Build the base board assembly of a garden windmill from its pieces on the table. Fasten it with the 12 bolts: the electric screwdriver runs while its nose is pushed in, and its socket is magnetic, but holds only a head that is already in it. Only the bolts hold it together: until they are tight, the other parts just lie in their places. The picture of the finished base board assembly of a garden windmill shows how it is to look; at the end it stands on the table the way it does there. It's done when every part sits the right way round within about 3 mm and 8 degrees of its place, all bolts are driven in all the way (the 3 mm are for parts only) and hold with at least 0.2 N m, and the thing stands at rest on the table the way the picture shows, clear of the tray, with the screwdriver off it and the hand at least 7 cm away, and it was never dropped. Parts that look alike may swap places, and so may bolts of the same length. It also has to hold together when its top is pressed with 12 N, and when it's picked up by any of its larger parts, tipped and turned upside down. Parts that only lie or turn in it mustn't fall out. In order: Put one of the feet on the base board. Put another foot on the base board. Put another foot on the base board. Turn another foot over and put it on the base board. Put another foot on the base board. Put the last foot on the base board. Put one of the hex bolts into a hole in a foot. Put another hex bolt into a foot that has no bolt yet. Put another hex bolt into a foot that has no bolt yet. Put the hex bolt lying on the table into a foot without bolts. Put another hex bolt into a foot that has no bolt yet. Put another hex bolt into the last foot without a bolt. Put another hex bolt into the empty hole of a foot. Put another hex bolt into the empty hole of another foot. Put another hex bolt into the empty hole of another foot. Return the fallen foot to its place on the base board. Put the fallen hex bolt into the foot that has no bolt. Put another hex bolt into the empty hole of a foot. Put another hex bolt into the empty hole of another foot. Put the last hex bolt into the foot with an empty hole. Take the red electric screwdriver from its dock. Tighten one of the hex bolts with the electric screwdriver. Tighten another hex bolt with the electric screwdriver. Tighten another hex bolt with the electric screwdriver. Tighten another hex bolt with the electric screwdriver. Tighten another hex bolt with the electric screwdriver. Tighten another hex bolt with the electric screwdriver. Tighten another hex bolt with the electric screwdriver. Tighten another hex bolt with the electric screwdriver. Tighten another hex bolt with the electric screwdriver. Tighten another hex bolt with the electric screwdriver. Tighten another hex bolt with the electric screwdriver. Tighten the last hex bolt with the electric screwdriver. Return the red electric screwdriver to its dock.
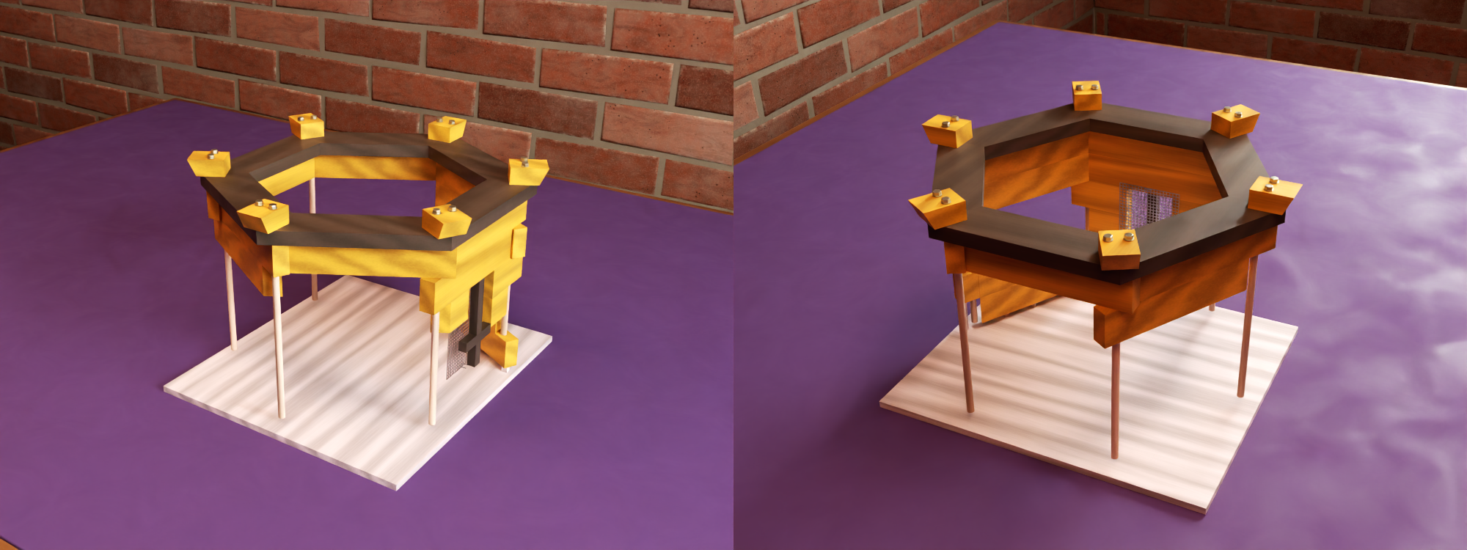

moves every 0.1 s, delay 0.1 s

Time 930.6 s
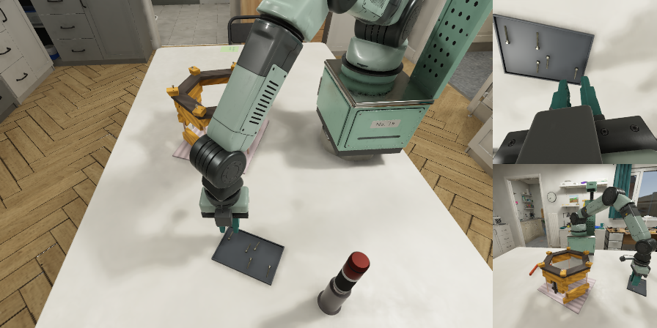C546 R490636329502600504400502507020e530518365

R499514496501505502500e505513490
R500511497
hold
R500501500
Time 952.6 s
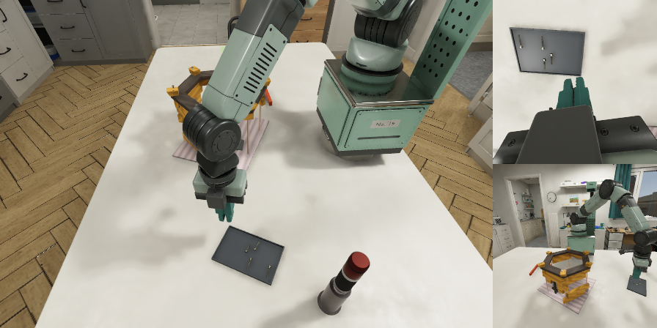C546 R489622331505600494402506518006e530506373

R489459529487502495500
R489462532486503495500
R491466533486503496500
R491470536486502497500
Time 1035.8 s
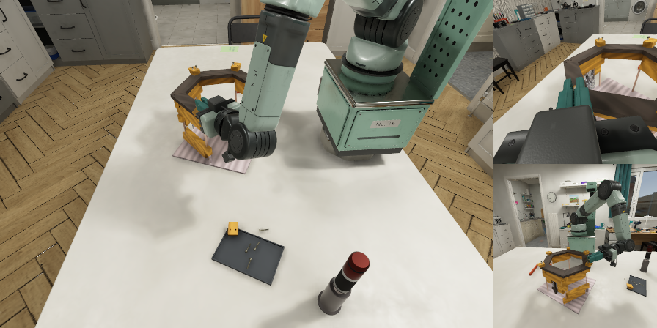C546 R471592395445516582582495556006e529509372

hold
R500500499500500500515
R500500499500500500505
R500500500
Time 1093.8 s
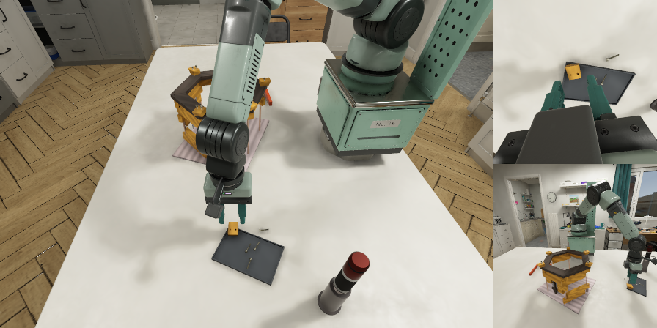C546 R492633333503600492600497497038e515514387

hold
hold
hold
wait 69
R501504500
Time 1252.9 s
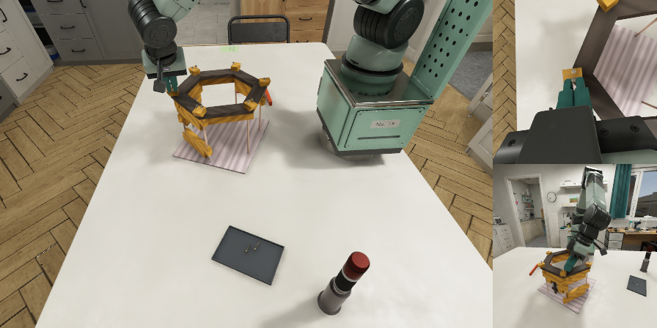C546 R448593416488587547597501524006e522495398

R500501500
hold
R500501501
R500501500
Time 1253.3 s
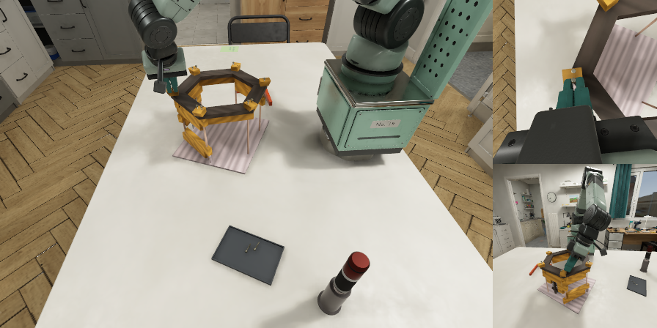C546 R448593416488587547597501524006e522496398

R500502500
R500503500
R501504500
R501504500
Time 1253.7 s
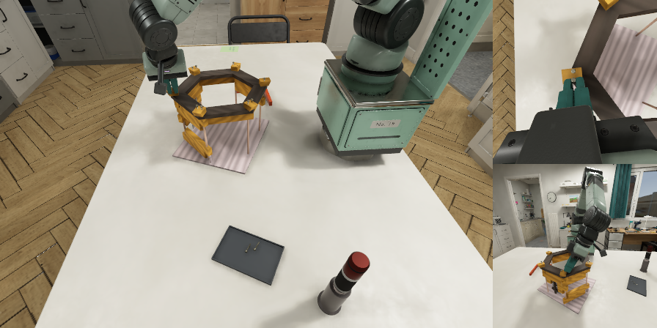C546 R448594416488587547597501524006e522496398

R500504500
R500504500
hold
hold
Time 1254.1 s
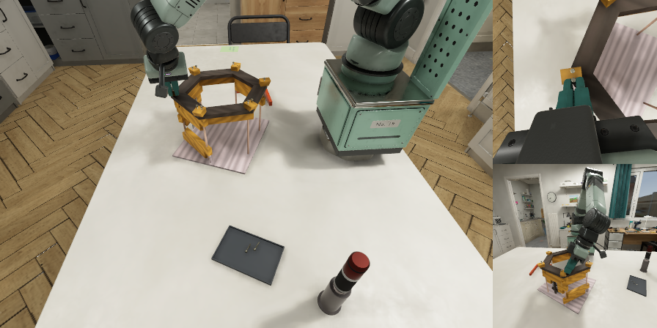C546 R448596416488587547597501524006e521497397

hold
hold
hold
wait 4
R500500500500500500515
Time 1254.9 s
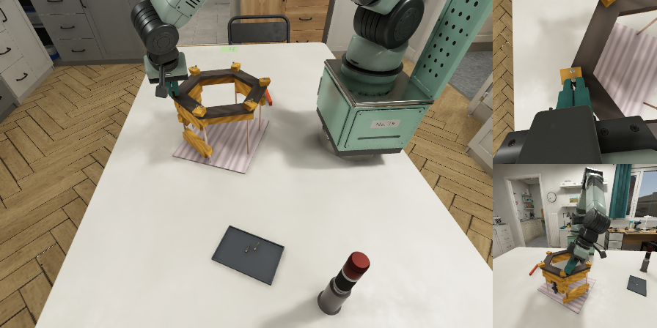C546 R448596416488587547597501524006e521497397

R500500500500500500504
hold
hold
hold
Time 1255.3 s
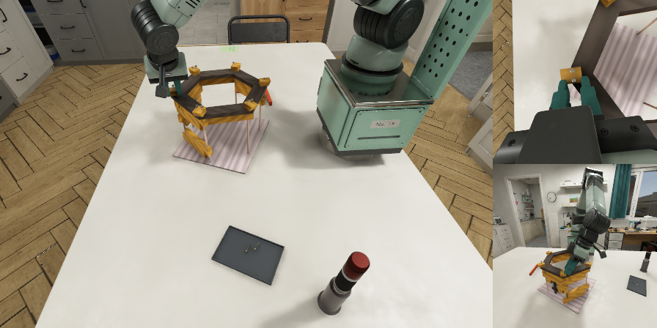C546 R448596416488587547597501524014e521497397

hold
hold
hold
hold
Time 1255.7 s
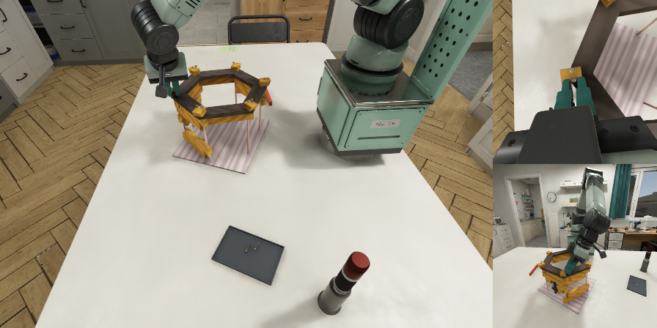C546 R448596416488587547597501524010e521497397

hold
hold
hold
hold
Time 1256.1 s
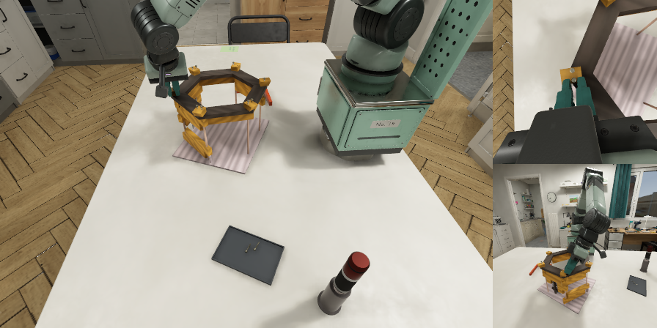C546 R448596416488587547597501524010e521497397

hold
hold
hold
hold
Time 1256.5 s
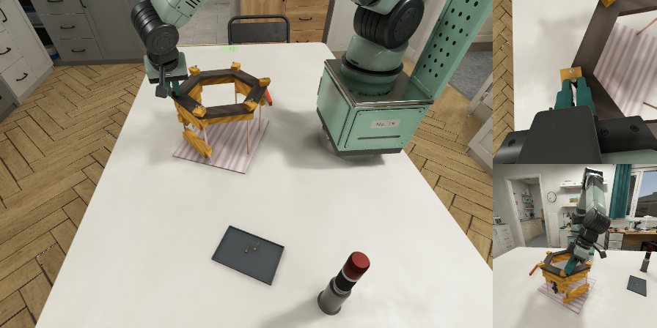C546 R448596416488587547597501524010e521497397

hold
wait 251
R500497499
R500491497
R501483495500499500500e506491504
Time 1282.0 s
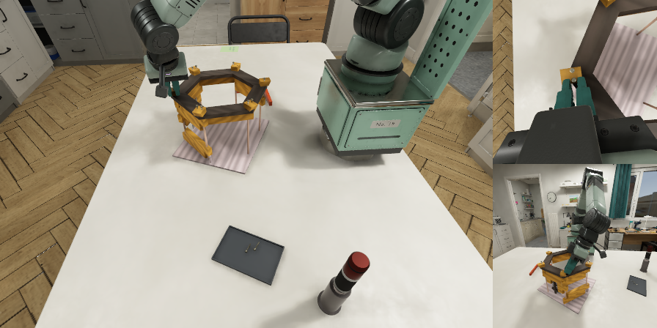C546 R448595416488587547597501524010e521497397

R503475492500497499500
R506472487500493497500
R508476480499488495500
R510483476499484494500
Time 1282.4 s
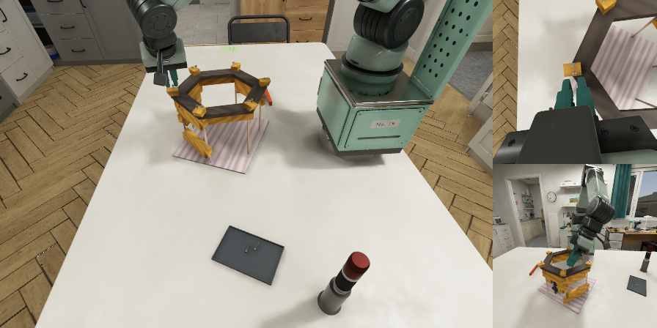C546 R450586412487588546596499529010e526491399

R512491472499483493500
R512498470499483493510
R512502468499483493500
R513505468499483493500
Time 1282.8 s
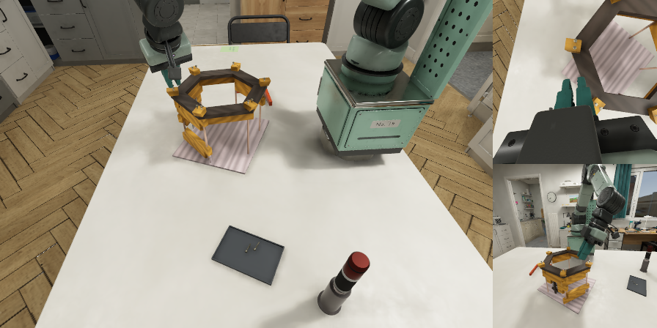C546 R455581400484590541585491552010e530487398

R513508468499483493500
R513511467498483494500
R512512468498483494500
R513513468499483494500
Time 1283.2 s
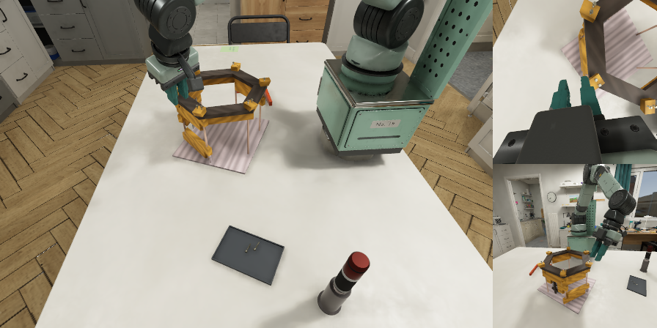C546 R460584386483592535567484572020e532487396

R513514468499483494500
R514516468499483494500
R515517468499483494500
R516518469499483494500
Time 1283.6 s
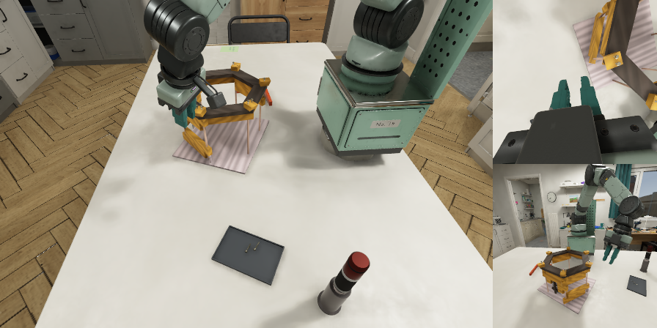C546 R466590372483594530544480587020e531489392

R516518470498483494500e494509495
R517519470498483494500
R518519472499483494500
R518519473499483494500
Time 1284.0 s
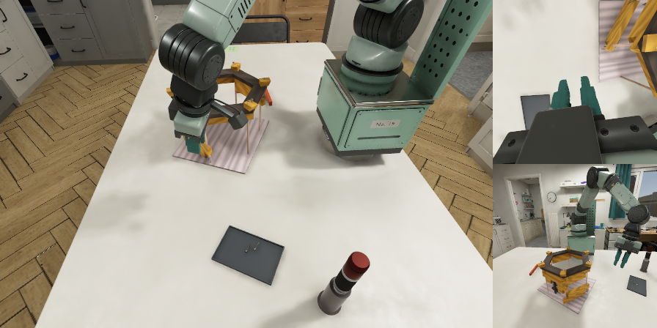C546 R473599358485596523518479596020e529493389

R518519474498483494500
R518520475498483495500
R518520476498483495500
R518521477498483495500
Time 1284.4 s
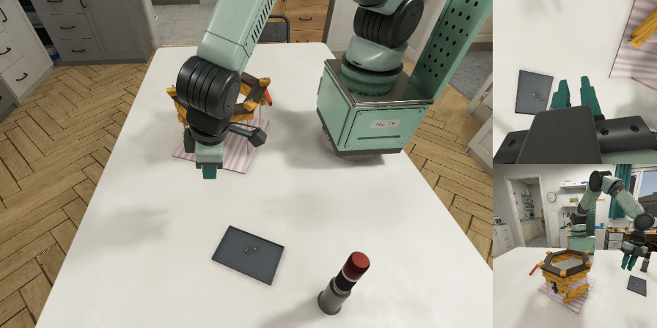C546 R482608345488598517487481597020e527499384

R516522476498483495500
R515522477499483495500
R516522477499483495500
R516522477498483495500
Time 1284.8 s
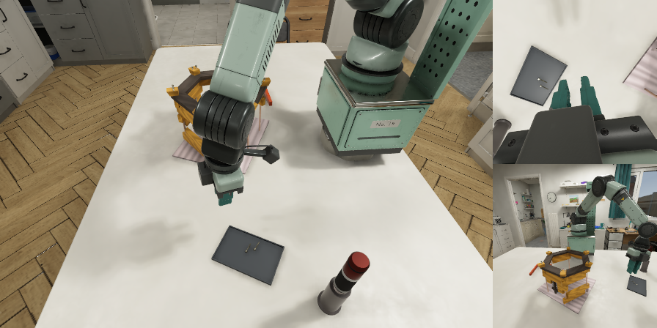C546 R488617336491599513464485592020e525505380

R515523479497483494500
R514524480498483495500
R512523481498483495500
R512523482497483495500
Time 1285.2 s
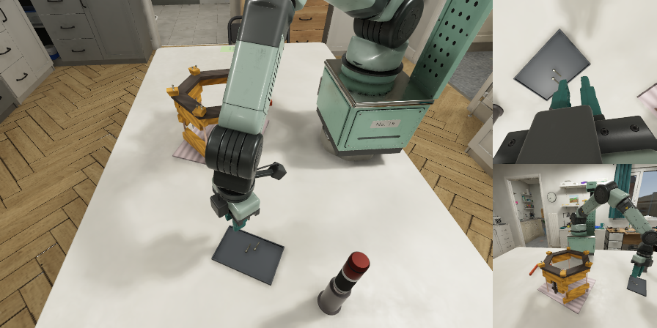C546 R495627326496600508440491580020e522514376

R509523486497484496500
R506519489498487496500
R504516492498489497500
R503514495499492498500
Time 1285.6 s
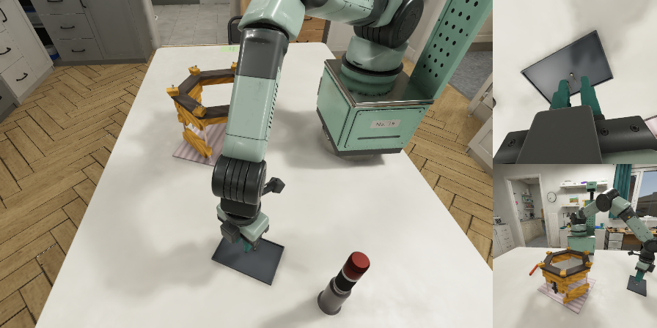C546 R499637320502600505423498563020e519524374

R502513497
R502510498
hold
hold
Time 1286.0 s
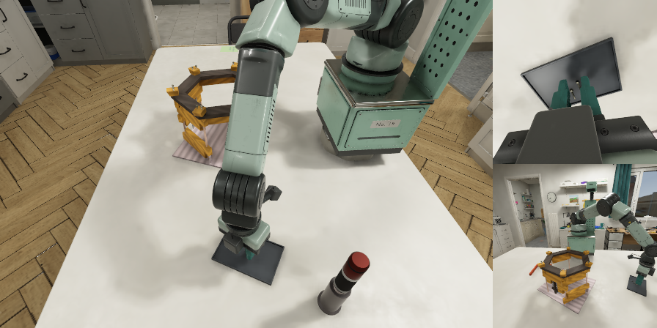C546 R500642318503600504418500558020e518529373

hold
R500500500
hold
R500500500500499500500
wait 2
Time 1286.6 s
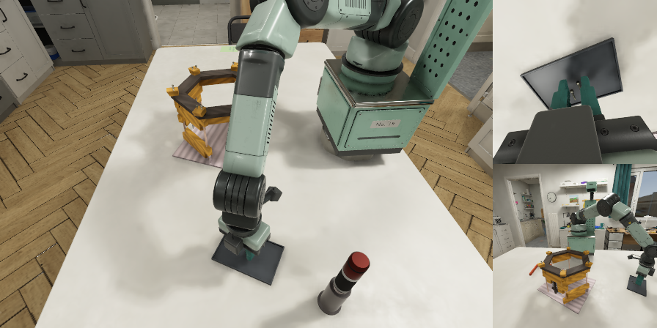C546 R500642318503600504418500557020e518529373

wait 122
R499502501500501500490e496503503
R498505502
R498507503
R499507502
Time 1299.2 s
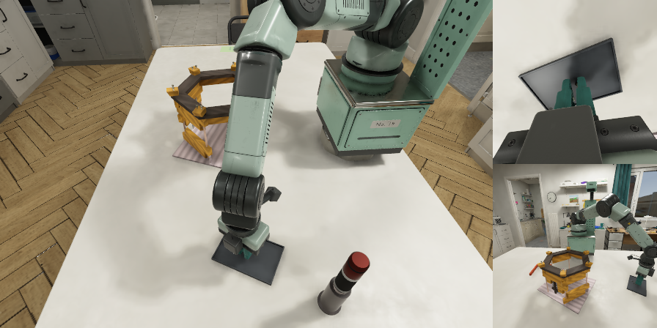C546 R499643319503600504418500558010e517530374

R499505501
R498502501
hold
R499501500
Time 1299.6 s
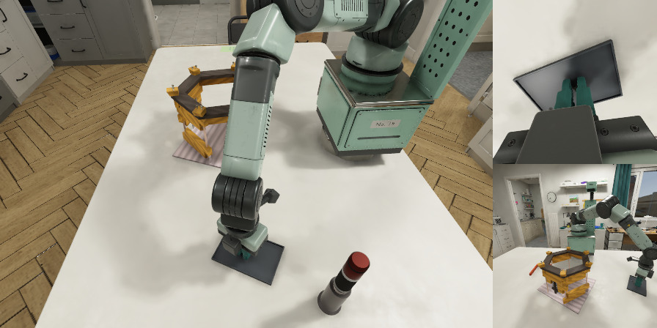C546 R499645319503600504418500558010e517531374

R500502500
R500503501
hold
R500501500
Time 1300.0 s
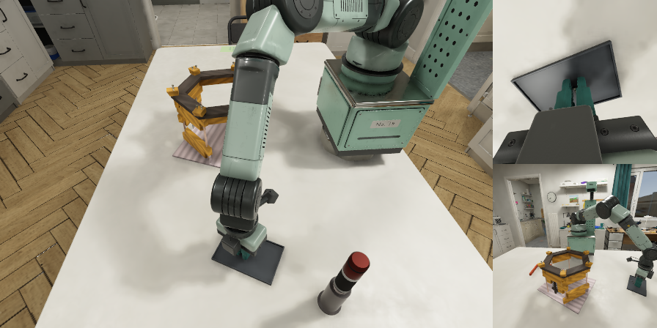C546 R498646320503600504418500558010e516532374

R500500500500501500490
hold
hold
hold
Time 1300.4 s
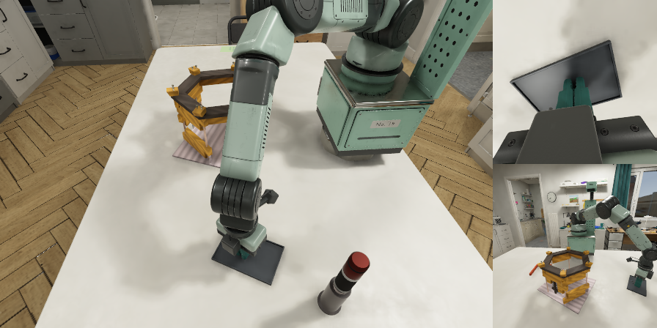C546 R498646320503600504419500558006e516532374

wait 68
R500494499
R501485500
R500473502498499500500
R499465505496498500500
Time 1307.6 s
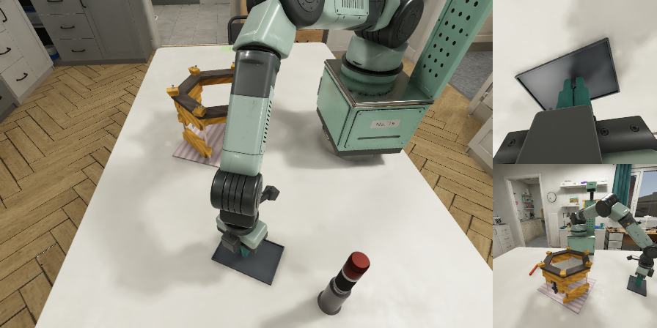C546 R499642320503600504419501558006e517530374

R497460510491496502500
R495458515486494504500
R491458520484494505500
R489462522484494506500
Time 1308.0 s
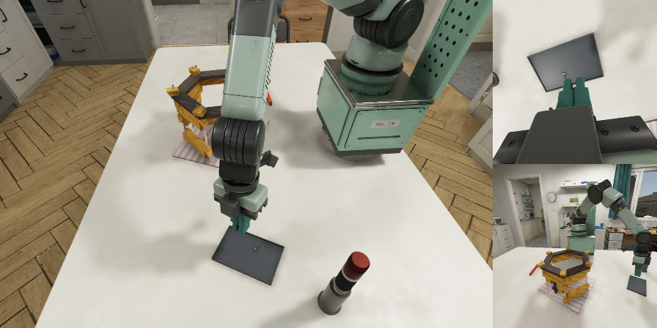C546 R497624325498599487415505552006e517512386

R485462523484494508500
R483464524485495509500
R480467524486496509500
R476467526486496510500
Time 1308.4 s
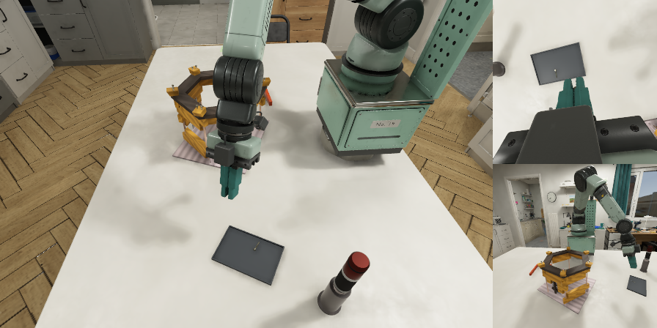C546 R490608335488593464410505544006e519495405

R472468529486497512500
R469470531486499512500
R468472533487500512500
R468475536489500512500
